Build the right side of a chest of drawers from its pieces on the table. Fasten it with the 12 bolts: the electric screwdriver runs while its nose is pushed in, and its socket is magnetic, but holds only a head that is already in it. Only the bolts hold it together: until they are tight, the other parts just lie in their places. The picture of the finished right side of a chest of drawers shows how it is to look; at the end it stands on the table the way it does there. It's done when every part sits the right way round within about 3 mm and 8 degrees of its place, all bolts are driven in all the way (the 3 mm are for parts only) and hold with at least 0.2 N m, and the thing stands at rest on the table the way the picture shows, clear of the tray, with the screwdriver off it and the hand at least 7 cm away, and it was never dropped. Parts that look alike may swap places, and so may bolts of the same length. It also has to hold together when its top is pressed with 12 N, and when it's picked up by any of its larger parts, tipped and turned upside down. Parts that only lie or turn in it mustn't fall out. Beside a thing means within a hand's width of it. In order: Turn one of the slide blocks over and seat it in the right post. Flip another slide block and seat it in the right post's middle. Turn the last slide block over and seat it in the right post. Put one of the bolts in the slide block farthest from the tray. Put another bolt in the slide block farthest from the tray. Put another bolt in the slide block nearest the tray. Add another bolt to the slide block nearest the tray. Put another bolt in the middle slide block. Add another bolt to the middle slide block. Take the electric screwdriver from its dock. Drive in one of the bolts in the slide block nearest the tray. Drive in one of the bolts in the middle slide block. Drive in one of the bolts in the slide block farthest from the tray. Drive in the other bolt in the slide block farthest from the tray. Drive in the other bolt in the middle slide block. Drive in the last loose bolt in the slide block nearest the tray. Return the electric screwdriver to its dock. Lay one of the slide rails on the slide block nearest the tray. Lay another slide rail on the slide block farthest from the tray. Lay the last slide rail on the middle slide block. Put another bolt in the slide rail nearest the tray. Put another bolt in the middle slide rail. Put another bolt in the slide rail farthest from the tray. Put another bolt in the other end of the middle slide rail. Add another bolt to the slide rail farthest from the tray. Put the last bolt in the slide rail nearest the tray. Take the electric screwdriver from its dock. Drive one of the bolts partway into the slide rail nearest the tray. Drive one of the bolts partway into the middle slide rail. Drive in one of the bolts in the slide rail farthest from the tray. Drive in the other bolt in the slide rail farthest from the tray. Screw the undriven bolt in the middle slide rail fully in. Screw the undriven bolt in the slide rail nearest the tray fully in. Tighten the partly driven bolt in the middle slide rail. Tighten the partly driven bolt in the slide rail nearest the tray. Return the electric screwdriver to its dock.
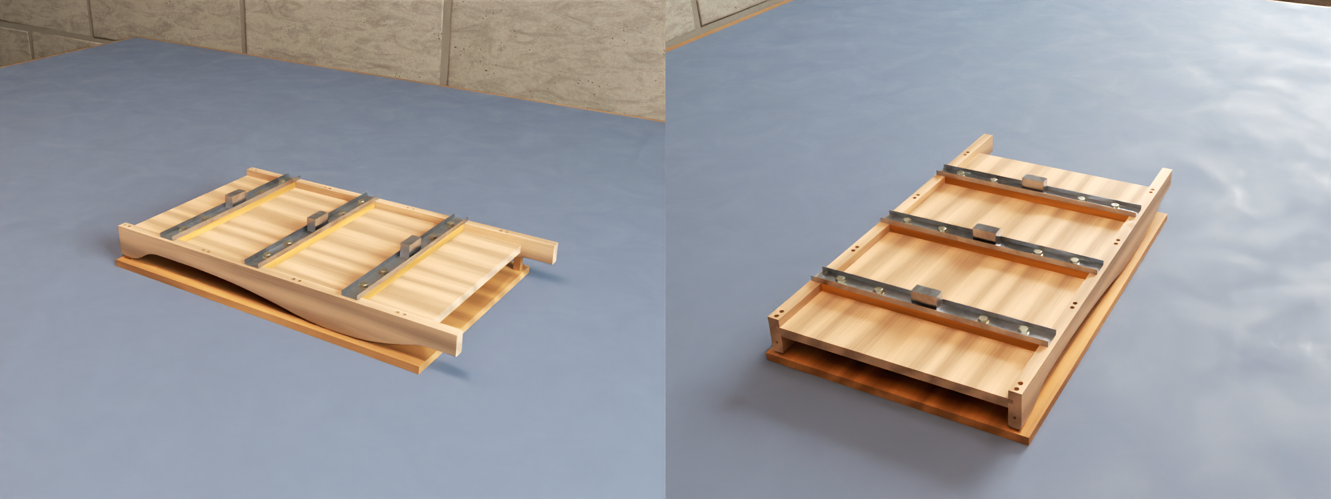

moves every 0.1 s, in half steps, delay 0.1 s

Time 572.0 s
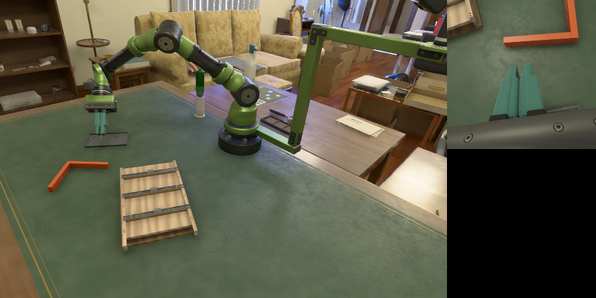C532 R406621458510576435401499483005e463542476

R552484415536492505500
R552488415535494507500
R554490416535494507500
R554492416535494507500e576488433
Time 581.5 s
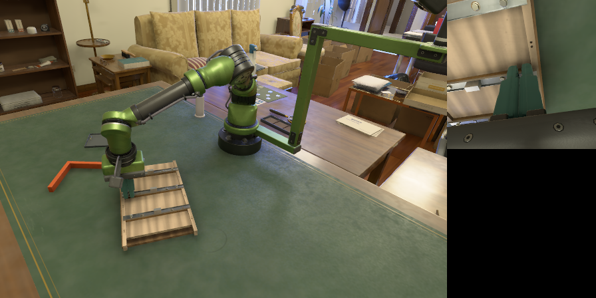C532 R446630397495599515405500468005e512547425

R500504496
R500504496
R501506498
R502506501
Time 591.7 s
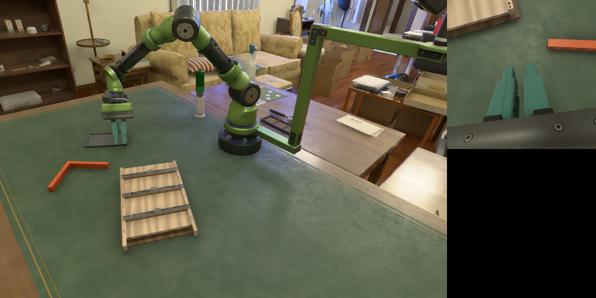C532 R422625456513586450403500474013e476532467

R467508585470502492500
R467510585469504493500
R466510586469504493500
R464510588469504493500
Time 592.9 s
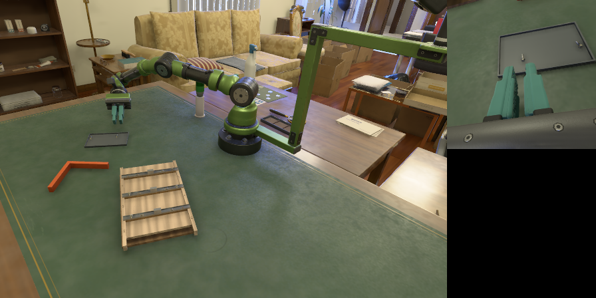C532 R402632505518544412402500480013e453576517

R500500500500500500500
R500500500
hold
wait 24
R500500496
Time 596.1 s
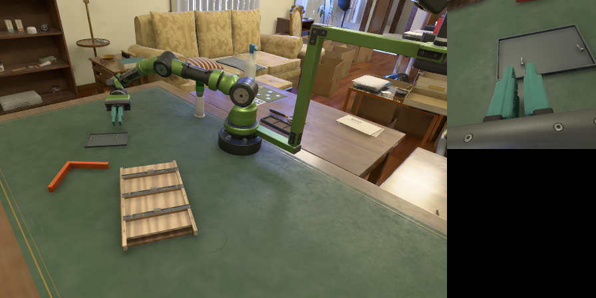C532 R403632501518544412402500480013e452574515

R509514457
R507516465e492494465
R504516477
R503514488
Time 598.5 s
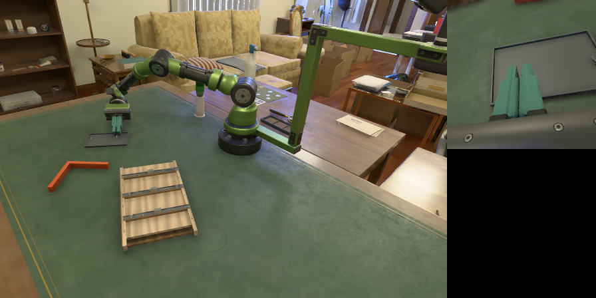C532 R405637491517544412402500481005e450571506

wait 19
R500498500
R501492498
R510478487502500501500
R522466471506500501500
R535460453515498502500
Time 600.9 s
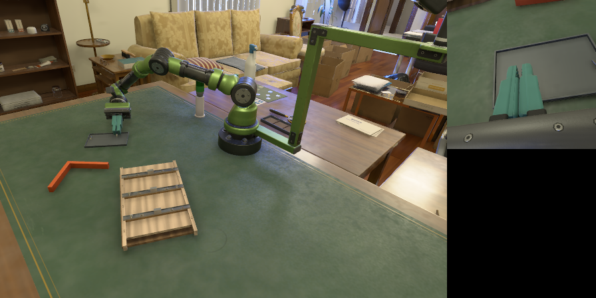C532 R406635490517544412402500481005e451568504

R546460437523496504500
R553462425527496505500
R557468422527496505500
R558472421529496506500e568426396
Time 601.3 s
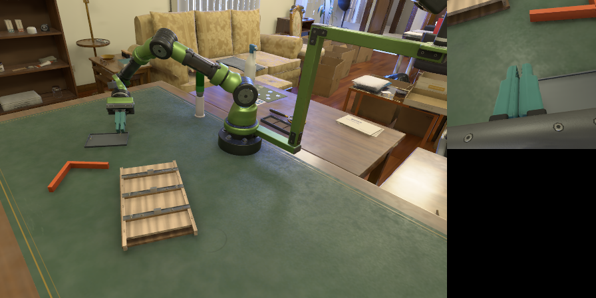C532 R415626477516558420402499480005e458548486

R559474419529496506500
R561476420529496506500
R563480421529496506500
R561484420529496506500
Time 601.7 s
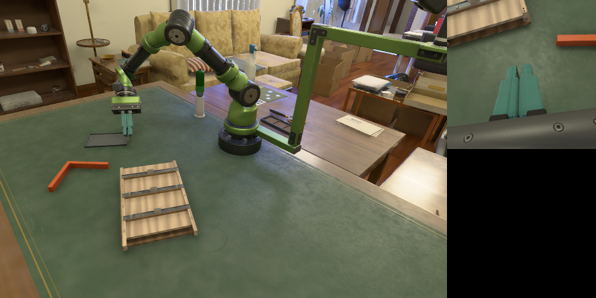C532 R429621459515575435403500477005e475533466

R561488420529496506500e604464445
R561490420530496508500
R560492417528496507500
R561494415528496507500
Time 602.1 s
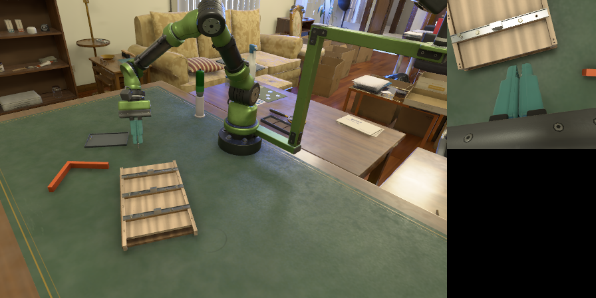C532 R442618442512588454403500475005e499524454

R563496416528496507500e593500464
R563498416528496507500
R563498416528496507500
R563500416528496507500e565516476
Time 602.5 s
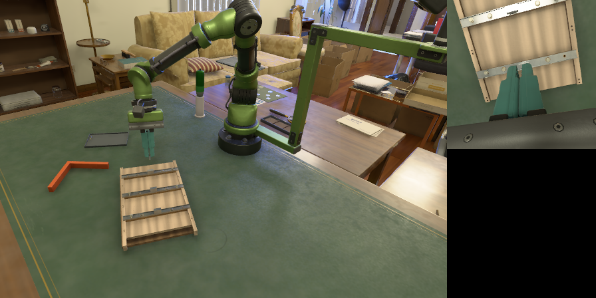C532 R456617424507596475404500472005e519524446

R564504419528498507500e546512485
R563508421527498509500e532514484
R561512420527498509500e523522476
R560514422525498508500e511528469
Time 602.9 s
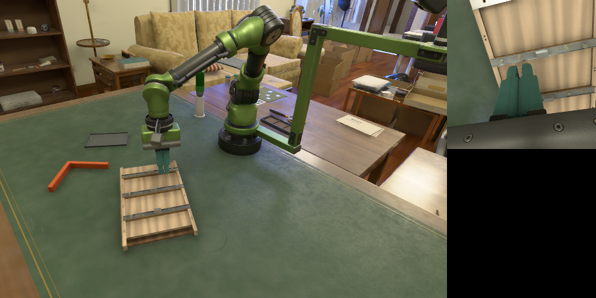C532 R470618406501600497405500470005e531527442

R557518427524498507500e503530467
R546518441518498506500e495524474
R530514460e491514483
R517506480502500501500
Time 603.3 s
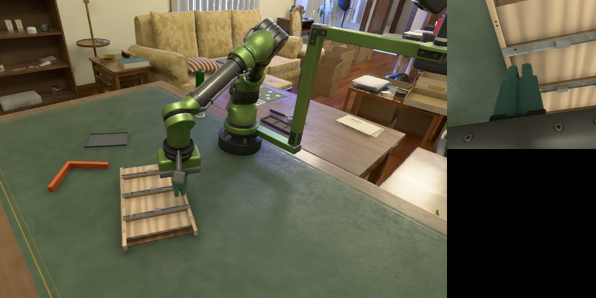C532 R482621390495599515405500468005e532533435

R506502494
hold
R500500500
hold
hold
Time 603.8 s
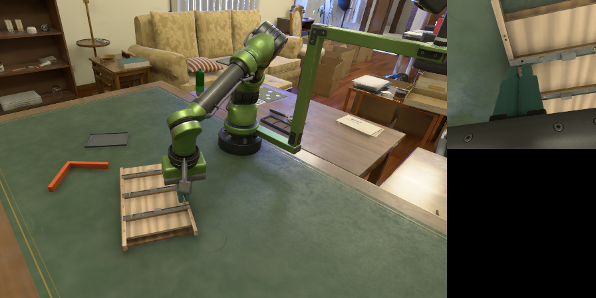C532 R484622388495599515405500468005e532534434

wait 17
R500504500e491500499
R500514500
R498522499e486504496
R498530499
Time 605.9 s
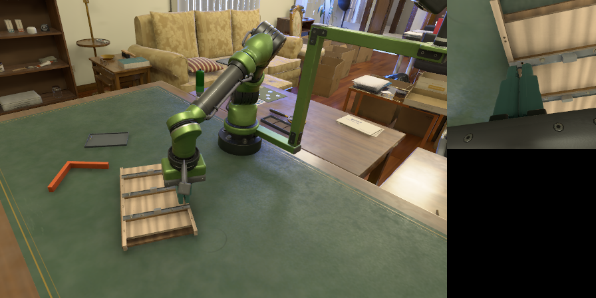C532 R484624388495599516405500468005e531534434

R500526500
R502518501
R500510500
R499506502
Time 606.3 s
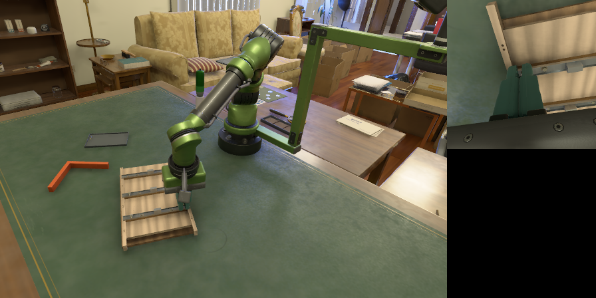C532 R484629387495599515405500468005e530536432

hold
R500502500
hold
R501500498
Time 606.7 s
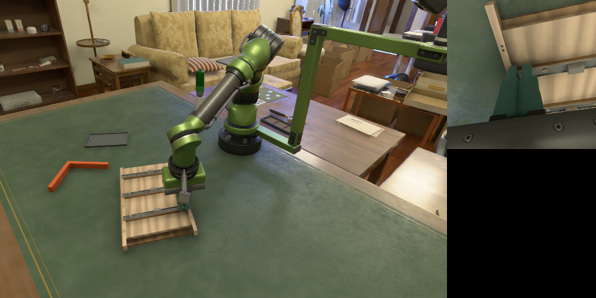C532 R484630388495599516405500468005e530536432

R501500498
R503500499
R502502501
R499502502
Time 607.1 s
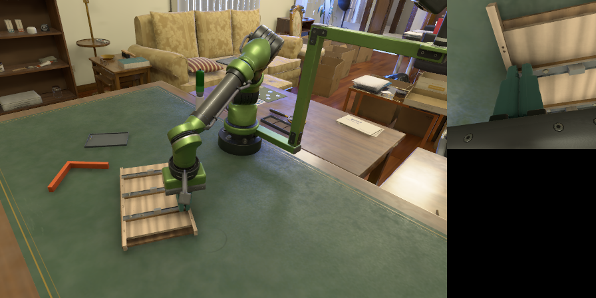C532 R484630387495599516405500468005e530536432

hold
R497500501
R498500499
R500502500
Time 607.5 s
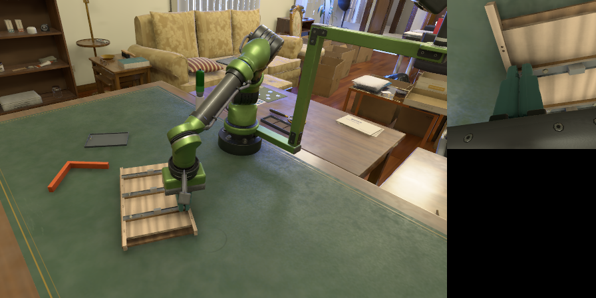C532 R484630388495599515405500468005e530536432

hold
hold
hold
hold
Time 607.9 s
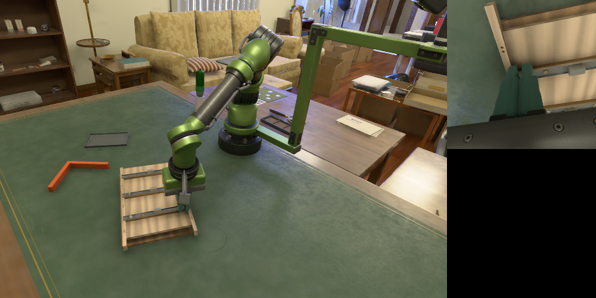C532 R484630388495599515405500468005e530536432

hold
hold
hold
R500500500503500499500
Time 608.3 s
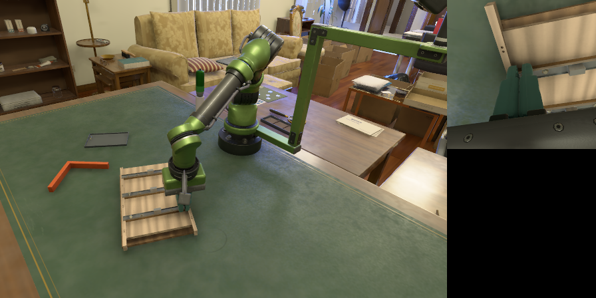C532 R484630388495599515405500468005e530536432

hold
R500502500500500500500
hold
R501504498
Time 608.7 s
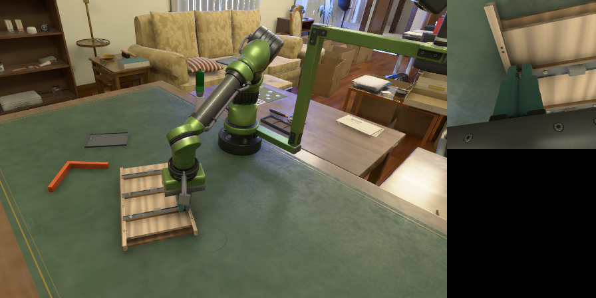C532 R484630388495599516405501468005e529537432

R502504497
R502506497
R501506498
R500506500
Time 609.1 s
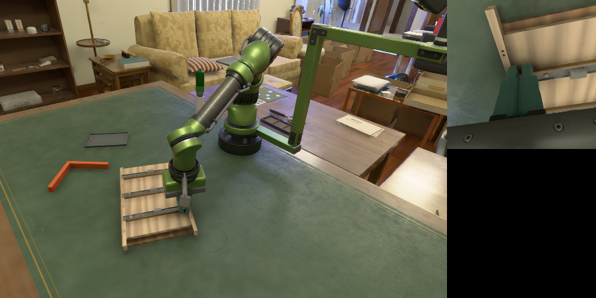C532 R484631387495599516405500468005e529537431

hold
hold
hold
hold
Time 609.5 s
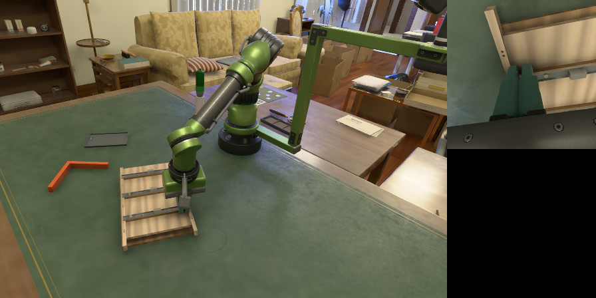C532 R484631387495599516405500468005e529537431

hold
hold
hold
hold
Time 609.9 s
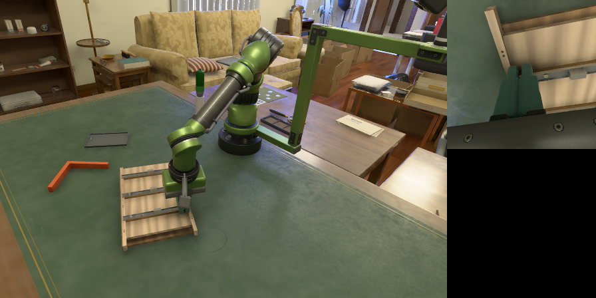C532 R484631387495599516405500468005e529537431

hold
R499506502502500501500
R498506503
R501506505504500500500
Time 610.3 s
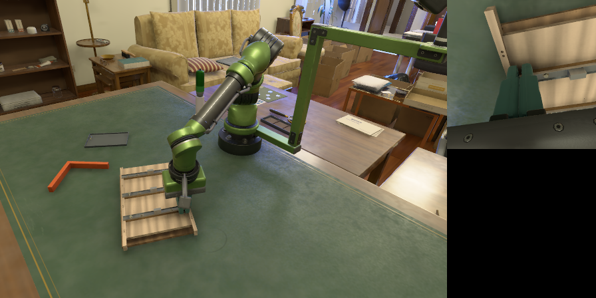C532 R484631387494598517405500468005e530537431

hold
R498504503504500500500
hold
R500504504
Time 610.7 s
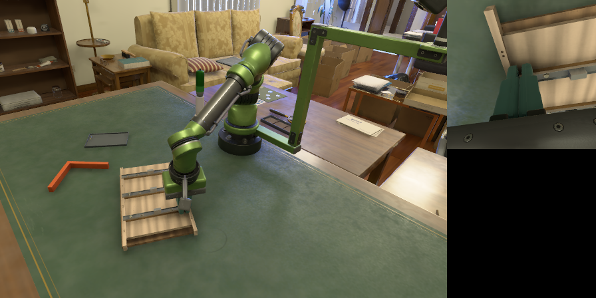C532 R484631387494598519405501468005e530538430

hold
hold
hold
hold
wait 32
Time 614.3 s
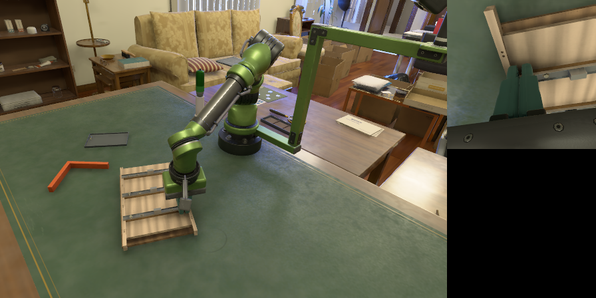C532 R484631387494598519405500468005e530538430

hold
hold
hold
hold
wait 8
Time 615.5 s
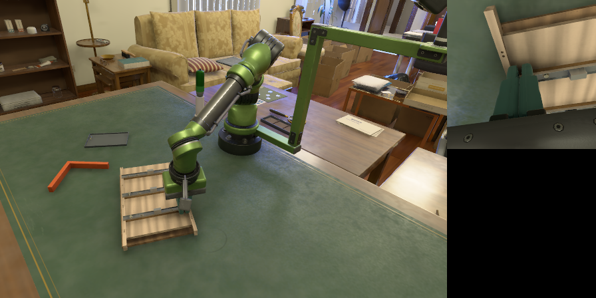C532 R484631387494598519405500468005e530538430

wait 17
R499502502
R500500500502500501514
R500500500500500500505
R500500500500500500500
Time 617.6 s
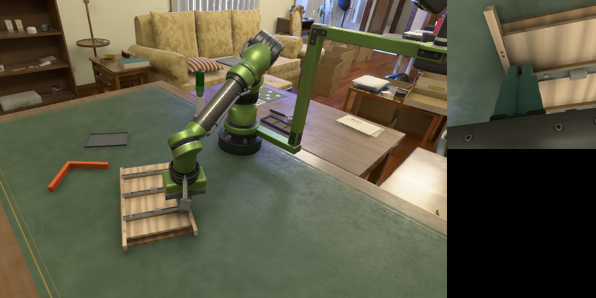C532 R484631387494598519405501468005e530539430

hold
hold
R500500500
R500498500
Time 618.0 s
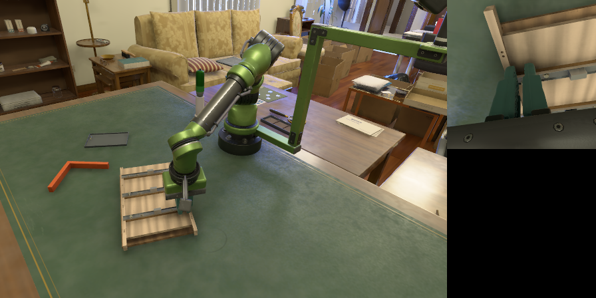C532 R484632387494598519405500468009e530539430

R500494500
R495486504
R485478514
R468474530
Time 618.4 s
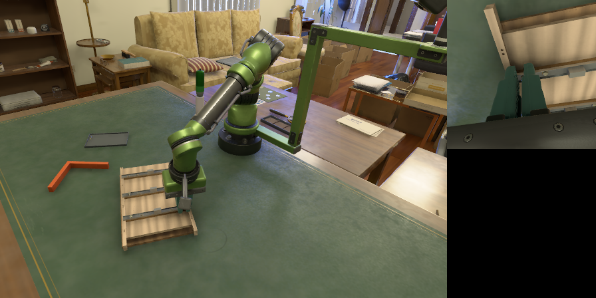C532 R484631387494598519405500468009e530538431

R450476550
R435480564502502501504
R428486571
R427490573
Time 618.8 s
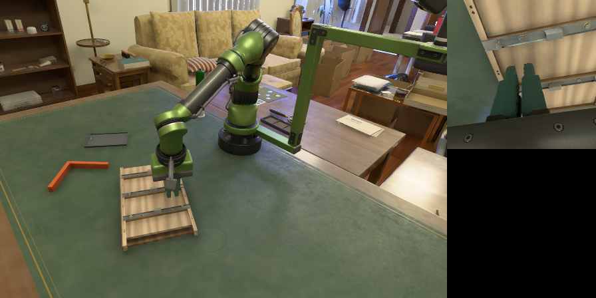C532 R473625397494598520405500468009e526533435

R427492573
R426494570502500501500
R428496571
R427496573
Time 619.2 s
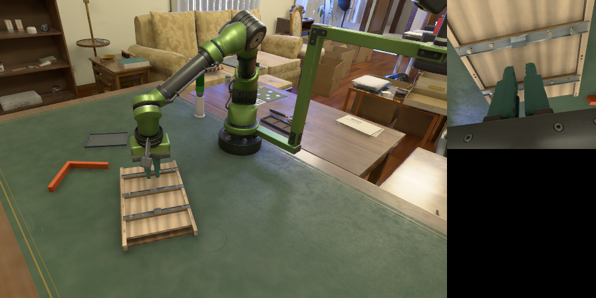C532 R457623413493598520405500468013e518529439

R427496573502500501500
R427498573
R425502572502500501500
R425502572
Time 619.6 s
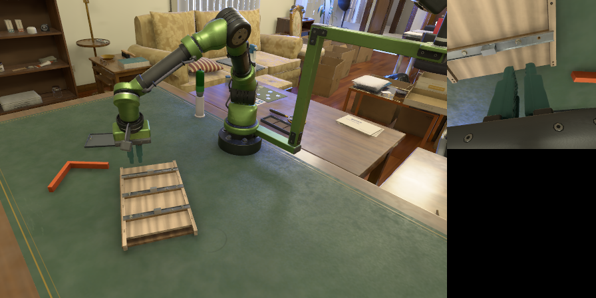C532 R441623430493598521405500468013e508529442

R428502571502502501500
R428504571
R428506571502500501500
R427506573
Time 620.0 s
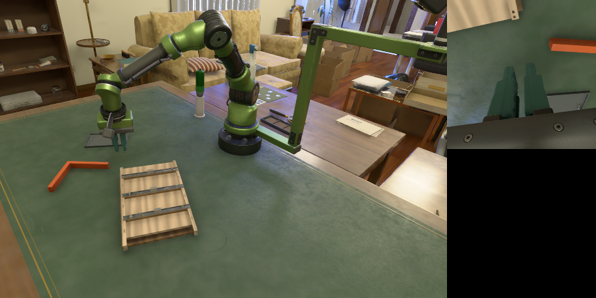C532 R425623445493597522405500469013e496531445

R427506573502500501500
R427508573
R424510574502500501500
R424512574
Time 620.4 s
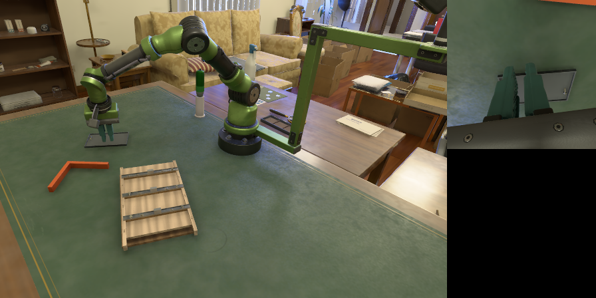C532 R408625462493597523405501469013e483536449

R427512573
R428512571501502503500
R431514566
R441514558502500501500
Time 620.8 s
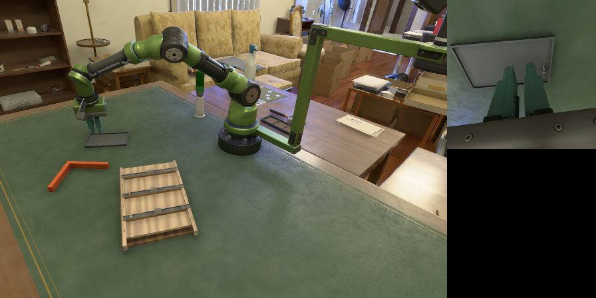C532 R392627478493597524405501470013e469545457

R457512542
R475508523
R489502510
hold
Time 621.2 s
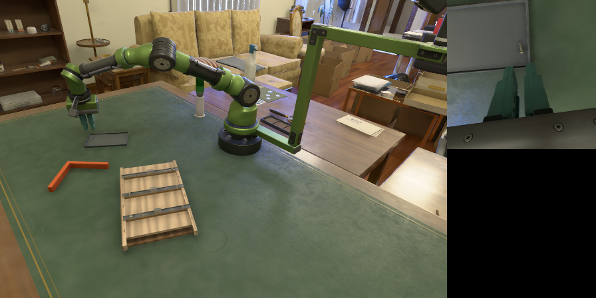C532 R382630487493597525405501470013e460553464

hold
hold
hold
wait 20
R498506499
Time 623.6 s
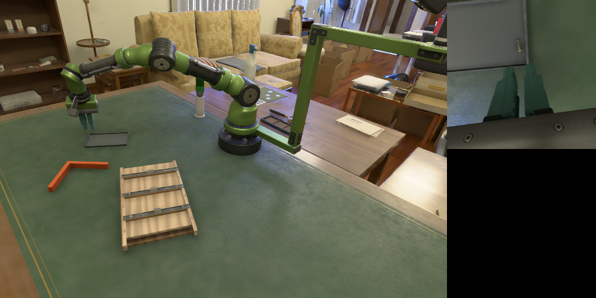C532 R382630488493597525405500470013e460553464

R498520499500496500500
R497530501500494500496
R497536501500496500500
R500532500500502500500
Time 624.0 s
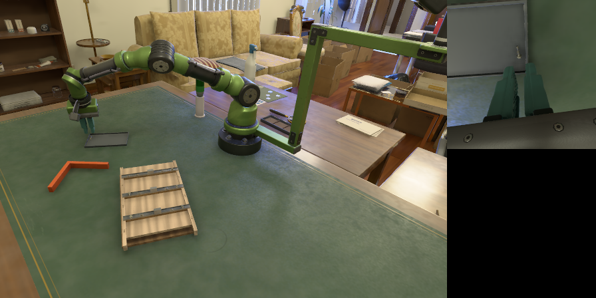C532 R381635488492597524405500467013e460555464

R504520500500512500505
R509510501500522500500
R511502502499530502500
R511502502500528500500
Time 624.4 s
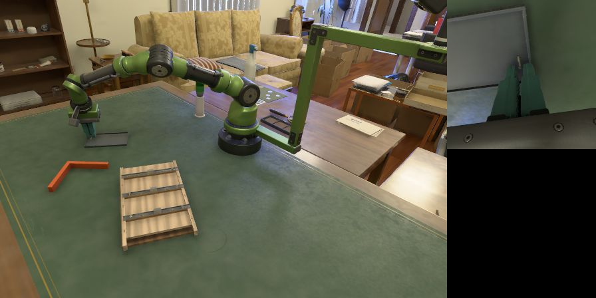C532 R383639488495597525402500479008e458558463

R506506501500520500500
R504506500500510500500
R502506501500504500500
R500504500
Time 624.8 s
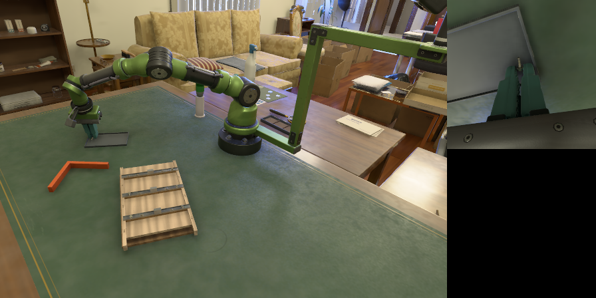C532 R384640488498597525400500491008e458559462

hold
R500504500500500500492
hold
hold
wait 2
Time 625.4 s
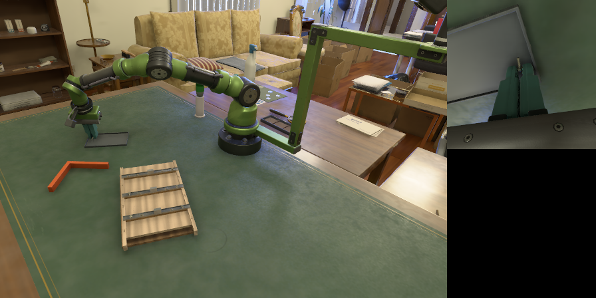C532 R384640488498597525400500492006e458559462

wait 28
R500500500
R500498500
R502492501500506500500
R506488501500514500500
R511490502500522500500
R514496504500528500500
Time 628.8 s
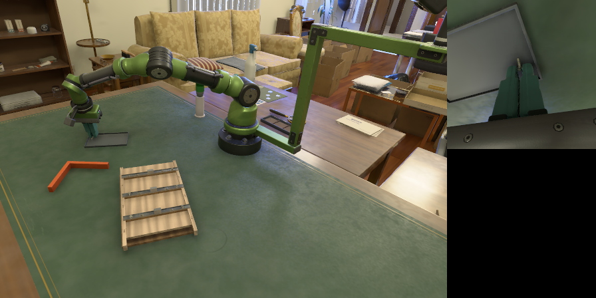C532 R385638488499597525400500497006e458559462

R510502503500524500500
R506508501500514500500
R502510501500506500500
R500508500
